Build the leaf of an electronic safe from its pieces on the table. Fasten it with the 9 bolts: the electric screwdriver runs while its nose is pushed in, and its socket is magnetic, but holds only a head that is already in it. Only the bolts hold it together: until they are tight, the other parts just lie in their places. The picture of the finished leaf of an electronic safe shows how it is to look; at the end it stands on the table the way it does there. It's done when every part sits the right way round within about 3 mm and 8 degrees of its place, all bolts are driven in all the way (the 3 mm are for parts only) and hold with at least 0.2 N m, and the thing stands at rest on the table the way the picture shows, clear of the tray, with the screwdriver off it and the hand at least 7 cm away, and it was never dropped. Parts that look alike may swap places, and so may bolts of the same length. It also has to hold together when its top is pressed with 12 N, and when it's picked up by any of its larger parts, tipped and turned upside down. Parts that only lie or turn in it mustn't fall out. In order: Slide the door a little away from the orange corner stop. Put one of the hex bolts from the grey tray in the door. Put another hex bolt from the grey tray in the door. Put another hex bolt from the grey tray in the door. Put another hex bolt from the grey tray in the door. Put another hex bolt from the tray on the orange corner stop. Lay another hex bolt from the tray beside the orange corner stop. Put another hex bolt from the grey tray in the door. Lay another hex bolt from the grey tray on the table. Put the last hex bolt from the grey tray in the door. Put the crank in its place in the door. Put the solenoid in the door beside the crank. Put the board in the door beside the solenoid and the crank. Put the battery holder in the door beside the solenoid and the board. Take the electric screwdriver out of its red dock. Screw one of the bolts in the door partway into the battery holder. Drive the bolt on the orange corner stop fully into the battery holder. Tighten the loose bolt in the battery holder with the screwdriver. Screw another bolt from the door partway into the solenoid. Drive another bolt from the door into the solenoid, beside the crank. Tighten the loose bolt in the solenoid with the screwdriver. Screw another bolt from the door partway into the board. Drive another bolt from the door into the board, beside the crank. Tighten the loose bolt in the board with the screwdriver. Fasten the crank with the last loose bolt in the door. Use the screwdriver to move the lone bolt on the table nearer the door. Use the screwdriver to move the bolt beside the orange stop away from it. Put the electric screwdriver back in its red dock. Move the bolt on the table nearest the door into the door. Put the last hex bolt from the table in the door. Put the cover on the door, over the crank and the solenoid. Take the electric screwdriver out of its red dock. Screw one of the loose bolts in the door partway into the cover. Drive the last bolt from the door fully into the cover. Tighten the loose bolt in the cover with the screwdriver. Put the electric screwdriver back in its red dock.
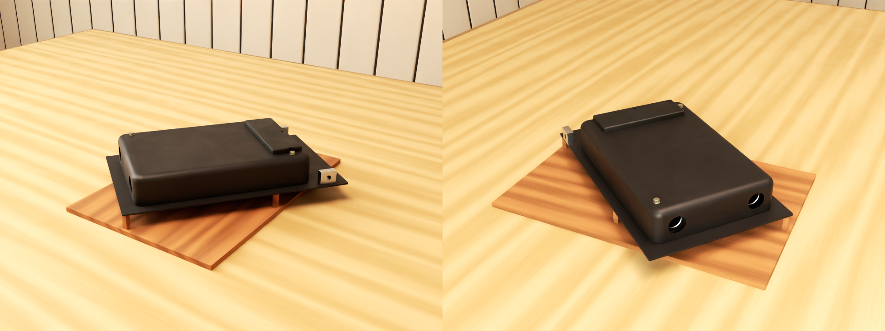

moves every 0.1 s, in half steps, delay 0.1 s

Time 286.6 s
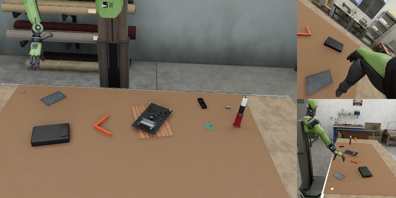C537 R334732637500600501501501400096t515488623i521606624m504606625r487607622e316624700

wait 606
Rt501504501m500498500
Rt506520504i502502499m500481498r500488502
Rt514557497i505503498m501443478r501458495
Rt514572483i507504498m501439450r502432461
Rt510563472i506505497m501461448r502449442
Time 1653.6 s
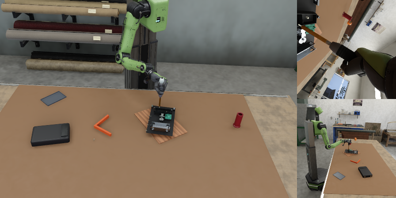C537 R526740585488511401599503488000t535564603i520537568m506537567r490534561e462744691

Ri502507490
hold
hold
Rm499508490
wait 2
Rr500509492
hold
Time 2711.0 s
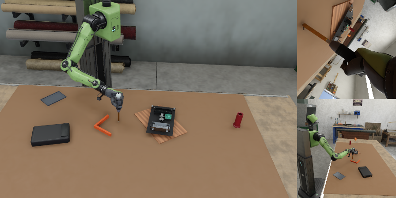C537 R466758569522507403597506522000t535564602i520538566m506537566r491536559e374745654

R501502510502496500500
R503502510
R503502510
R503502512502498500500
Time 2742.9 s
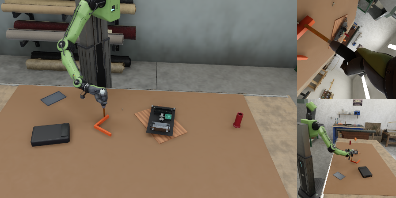C537 R444755574534507406594503535000t535564602i520538566m506537566r490536560e371713662

hold
Rm500511494
Rr500508495
Ri500506491
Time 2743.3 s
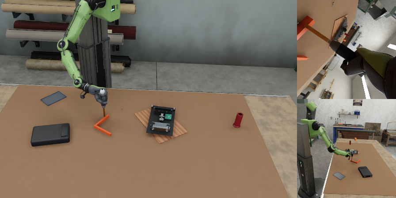C537 R444756574534507406594503535000t535564602i520539567m506537566r490535559e371713662

Rr500509494
Rm499511494r499509494
hold
hold
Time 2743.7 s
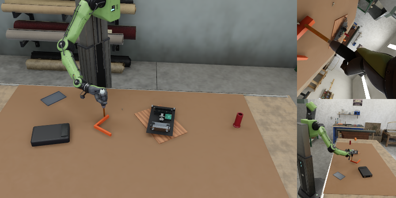C537 R444756574534507406594503535000t535564602i520539567m506537566r491536559e371713662

Rr500508495
hold
R490518497r499509494
R486522495496502502500
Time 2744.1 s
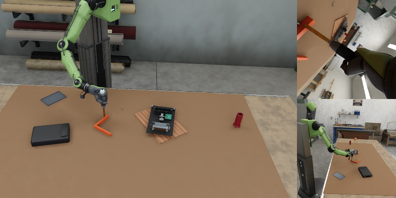C537 R444756574534507406594503535000t535564602i520539567m505537566r491536560e371713662

R487524493
R488524495496504504500
Rr500508494
R490524497496502504500
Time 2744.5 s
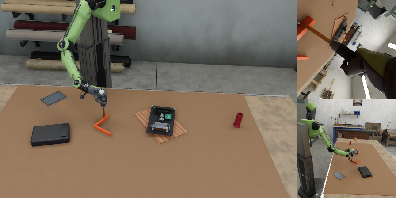C537 R443756573534508406594502534000t535564602i520539567m505537566r490536559e371713662

Rr500509494
hold
Ri501506491m501511495
hold
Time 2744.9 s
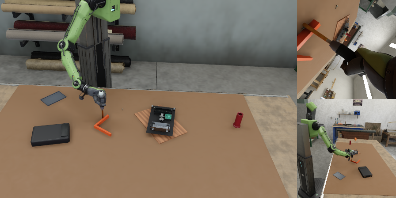C537 R441759573533508406594503533000t535564602i520538567m505537566r491536560e372714663

hold
R502496502498500500500
Rr499509494
R500500498
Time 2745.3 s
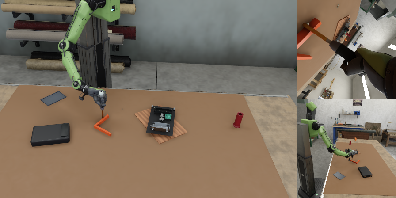C537 R442759573533506406594504533000t535564602i520538567m506538566r491536560e373714663

hold
Rm499510494
hold
hold
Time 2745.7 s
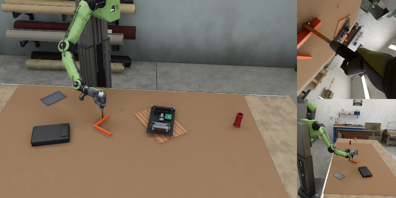C537 R442759573533506406594504533000t535564602i520538567m506538566r490536560e373714663

Rr499508494
hold
R502498502r499509494
R504496504
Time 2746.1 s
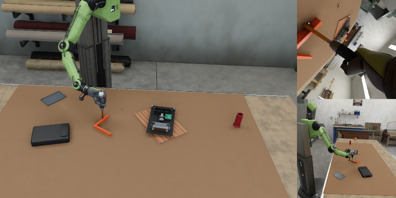C537 R442759572533505406594504533000t535564602i520538567m505537566r490536560e373714663

R504496504
R502498502r500508494
R500502500
hold
